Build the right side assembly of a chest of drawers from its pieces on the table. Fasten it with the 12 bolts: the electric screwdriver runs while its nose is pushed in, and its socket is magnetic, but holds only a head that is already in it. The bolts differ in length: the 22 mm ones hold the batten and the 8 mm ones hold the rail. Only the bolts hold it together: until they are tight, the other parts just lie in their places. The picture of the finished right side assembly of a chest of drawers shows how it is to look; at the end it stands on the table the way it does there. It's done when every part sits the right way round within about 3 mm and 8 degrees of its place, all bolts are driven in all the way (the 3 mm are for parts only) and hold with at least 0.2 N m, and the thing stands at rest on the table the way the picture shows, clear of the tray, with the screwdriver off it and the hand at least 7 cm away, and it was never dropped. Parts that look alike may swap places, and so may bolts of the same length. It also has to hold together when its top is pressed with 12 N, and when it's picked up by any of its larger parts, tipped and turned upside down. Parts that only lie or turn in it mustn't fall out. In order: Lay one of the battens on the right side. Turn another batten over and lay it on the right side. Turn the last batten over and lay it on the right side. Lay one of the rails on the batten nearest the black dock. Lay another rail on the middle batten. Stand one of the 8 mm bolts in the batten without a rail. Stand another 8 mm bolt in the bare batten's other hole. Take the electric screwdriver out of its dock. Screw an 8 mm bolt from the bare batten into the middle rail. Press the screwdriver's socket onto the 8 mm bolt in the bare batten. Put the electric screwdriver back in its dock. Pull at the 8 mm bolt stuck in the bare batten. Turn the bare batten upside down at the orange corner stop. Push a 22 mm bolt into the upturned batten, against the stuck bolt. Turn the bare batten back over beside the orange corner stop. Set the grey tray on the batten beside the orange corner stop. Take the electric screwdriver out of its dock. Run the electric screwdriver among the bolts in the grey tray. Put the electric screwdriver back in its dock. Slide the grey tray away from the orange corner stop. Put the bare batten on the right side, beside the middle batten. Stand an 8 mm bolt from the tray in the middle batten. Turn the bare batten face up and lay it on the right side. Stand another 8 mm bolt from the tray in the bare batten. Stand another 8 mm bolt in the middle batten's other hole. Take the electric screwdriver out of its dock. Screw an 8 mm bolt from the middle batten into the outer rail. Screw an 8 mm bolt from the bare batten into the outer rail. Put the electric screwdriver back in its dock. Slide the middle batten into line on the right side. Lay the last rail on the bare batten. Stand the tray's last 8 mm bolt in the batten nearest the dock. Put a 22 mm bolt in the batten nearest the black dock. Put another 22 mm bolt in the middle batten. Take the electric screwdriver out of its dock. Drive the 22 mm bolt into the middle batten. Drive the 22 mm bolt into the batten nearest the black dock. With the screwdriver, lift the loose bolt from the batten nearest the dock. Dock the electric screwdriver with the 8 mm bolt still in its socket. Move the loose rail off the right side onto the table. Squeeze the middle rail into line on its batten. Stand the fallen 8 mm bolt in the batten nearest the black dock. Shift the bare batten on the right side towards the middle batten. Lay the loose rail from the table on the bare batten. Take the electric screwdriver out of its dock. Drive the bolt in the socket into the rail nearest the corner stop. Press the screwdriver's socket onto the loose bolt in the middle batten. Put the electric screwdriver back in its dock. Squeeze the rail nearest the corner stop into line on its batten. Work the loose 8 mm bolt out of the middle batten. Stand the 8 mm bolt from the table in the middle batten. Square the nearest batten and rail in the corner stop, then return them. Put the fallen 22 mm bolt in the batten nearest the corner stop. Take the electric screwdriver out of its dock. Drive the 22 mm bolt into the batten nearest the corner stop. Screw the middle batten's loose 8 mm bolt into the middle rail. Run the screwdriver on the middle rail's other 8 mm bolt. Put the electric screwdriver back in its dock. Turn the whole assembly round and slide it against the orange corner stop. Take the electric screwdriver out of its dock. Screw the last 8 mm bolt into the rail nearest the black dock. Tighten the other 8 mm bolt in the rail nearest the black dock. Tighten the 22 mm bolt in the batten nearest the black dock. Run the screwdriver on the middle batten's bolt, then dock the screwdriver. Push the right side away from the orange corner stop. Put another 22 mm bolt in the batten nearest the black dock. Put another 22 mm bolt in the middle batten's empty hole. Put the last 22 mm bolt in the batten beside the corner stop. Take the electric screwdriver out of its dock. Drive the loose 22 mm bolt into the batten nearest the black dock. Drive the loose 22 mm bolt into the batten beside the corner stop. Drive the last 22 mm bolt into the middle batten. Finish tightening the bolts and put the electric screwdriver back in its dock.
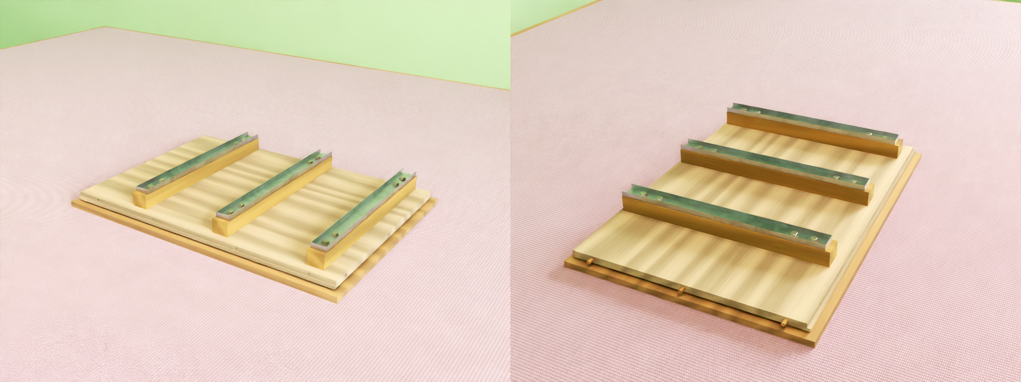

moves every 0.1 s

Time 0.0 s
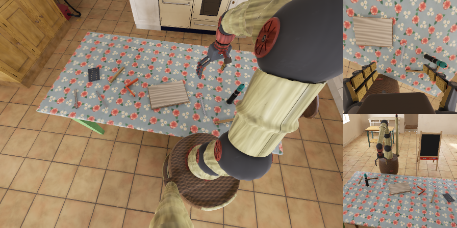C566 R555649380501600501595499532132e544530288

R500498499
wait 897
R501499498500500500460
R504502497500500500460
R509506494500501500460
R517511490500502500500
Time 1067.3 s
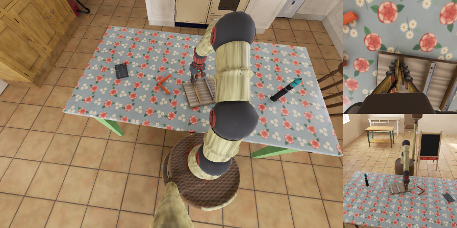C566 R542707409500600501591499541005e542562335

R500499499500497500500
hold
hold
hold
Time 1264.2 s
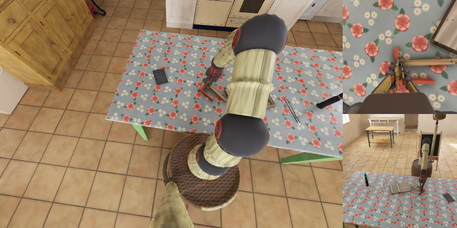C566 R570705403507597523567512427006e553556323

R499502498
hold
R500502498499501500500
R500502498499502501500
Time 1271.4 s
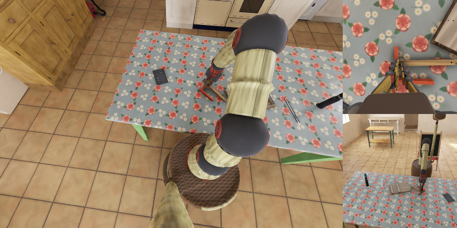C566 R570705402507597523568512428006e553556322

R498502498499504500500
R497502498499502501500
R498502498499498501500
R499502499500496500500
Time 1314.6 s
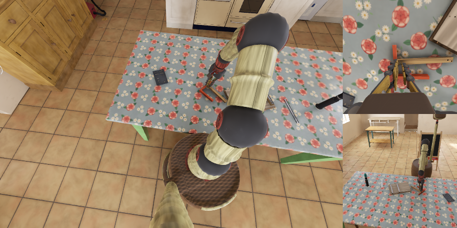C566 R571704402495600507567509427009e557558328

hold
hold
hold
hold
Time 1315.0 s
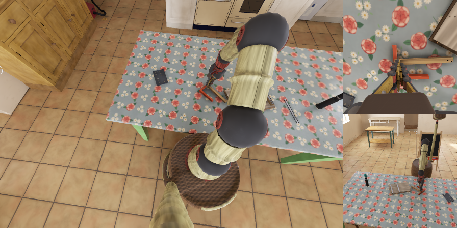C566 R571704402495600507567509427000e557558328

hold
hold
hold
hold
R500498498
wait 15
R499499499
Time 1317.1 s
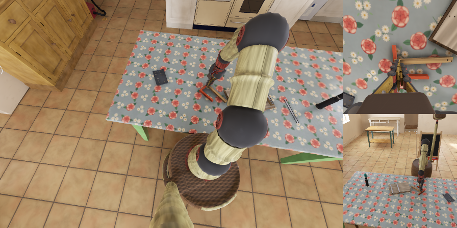C566 R571704401495600507567509427000e557558327

R499500499
hold
hold
R499499499
R499500498
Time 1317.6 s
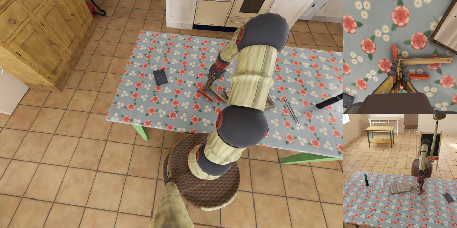C566 R571705402495600507567509427000e557559328

hold
R499501498
hold
R499498499
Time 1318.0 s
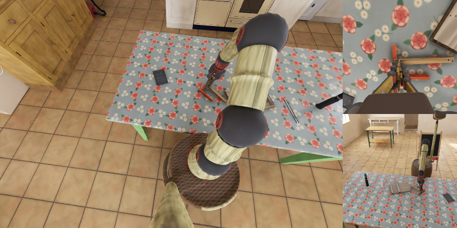C566 R571705402495600507567509427000e557559328

hold
R500498499
hold
hold
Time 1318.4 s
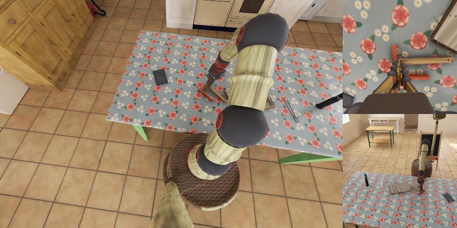C566 R571705401495600507567509427000e557559328

hold
hold
hold
hold
hold
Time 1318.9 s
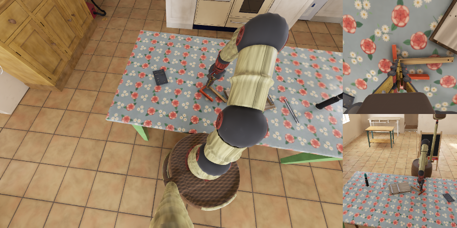C566 R571705401495600507567509427000e557559328

hold
hold
hold
hold
hold
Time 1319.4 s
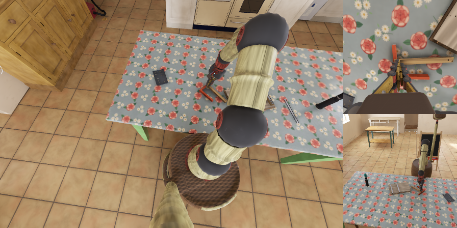C566 R571705401495600507567509427000e557559328

hold
hold
hold
hold
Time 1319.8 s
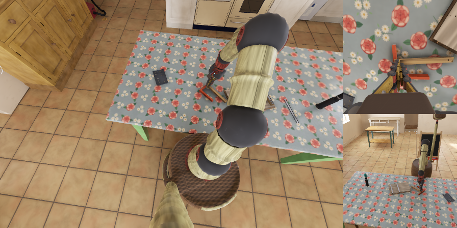C566 R571705401495600507567509427000e557559328

hold
hold
hold
hold
hold
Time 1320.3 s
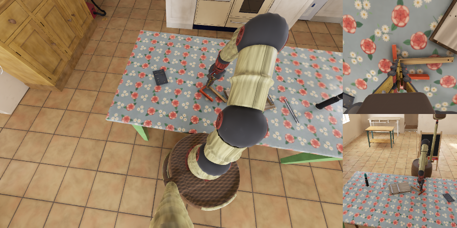C566 R571705401495600507567509427000e557559328

hold
hold
hold
hold
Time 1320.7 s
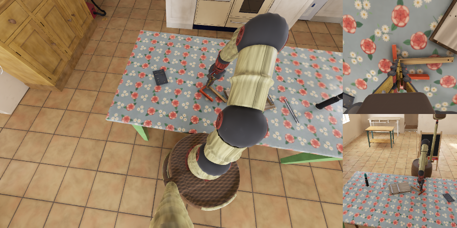C566 R571705401495600507567509427000e557559328

hold
hold
hold
hold
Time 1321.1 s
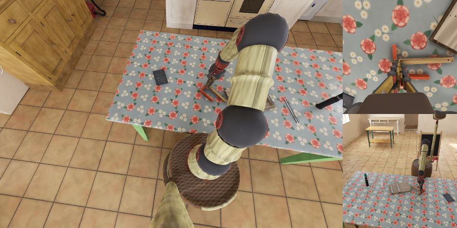C566 R571705401495600507567509427000e557559328

hold
hold
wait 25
R499500499
R499502499
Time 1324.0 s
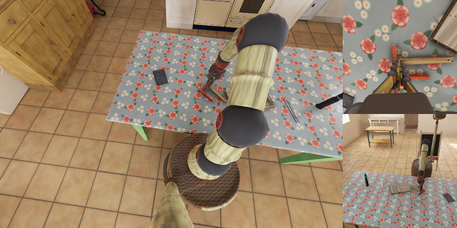C566 R571705402495600507567509427000e557559328

R499504498
hold
hold
hold
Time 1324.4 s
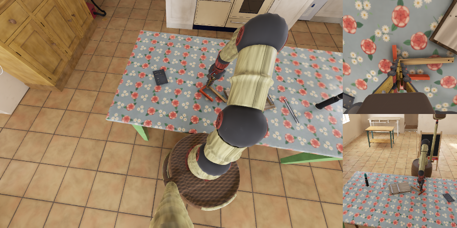C566 R571705402495600508567509427000e558559329

hold
R499503497
hold
hold
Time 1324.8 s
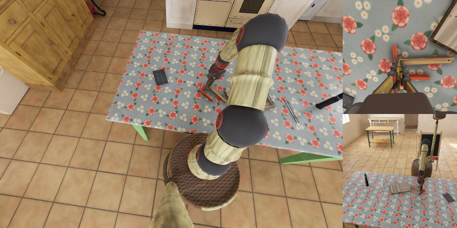C566 R571705402495600508567509427000e558559329

hold
hold
hold
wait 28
R498504497
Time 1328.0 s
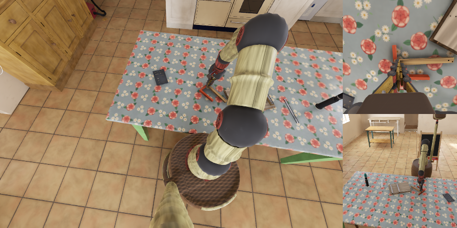C566 R571705402495600508567509427000e558559328

R498506497
R498507497
hold
R499508497
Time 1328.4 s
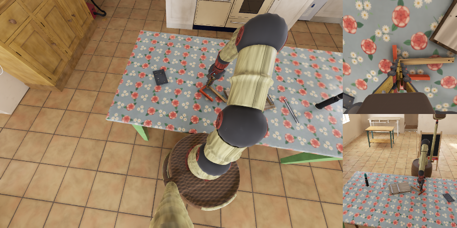C566 R571705403495600508567509427000e557559329

hold
hold
R498508496
hold
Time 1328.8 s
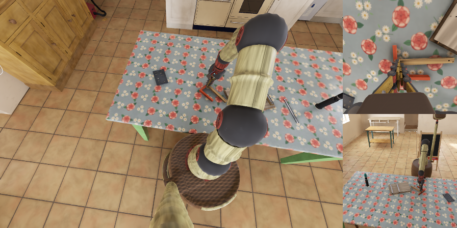C566 R571705403495600508567509427000e557559329

hold
hold
hold
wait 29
R499509496
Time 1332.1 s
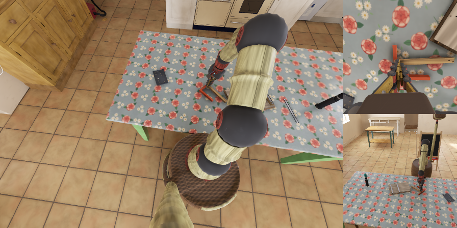C566 R571705403495600508567509427000e557559329

R498511496
R498512496
hold
R498513496
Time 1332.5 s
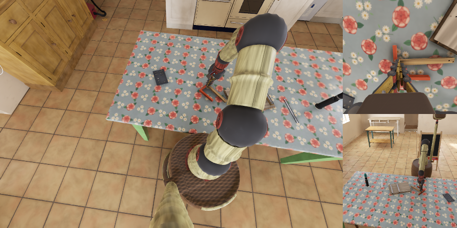C566 R571705403495600508567509427000e557559330

hold
hold
hold
hold
hold
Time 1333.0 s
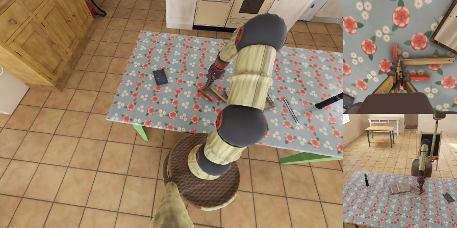C566 R571705403495600508567509427000e557559330

hold
hold
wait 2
R498512495
hold
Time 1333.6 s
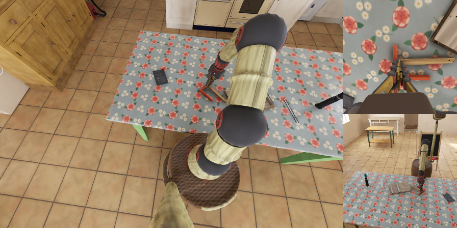C566 R571705403495600508567509427000e557559330

hold
hold
hold
hold
Re503505509
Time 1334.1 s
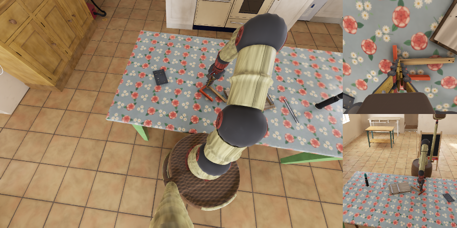C566 R571705403495600508567509427000e557559330

hold
hold
hold
hold
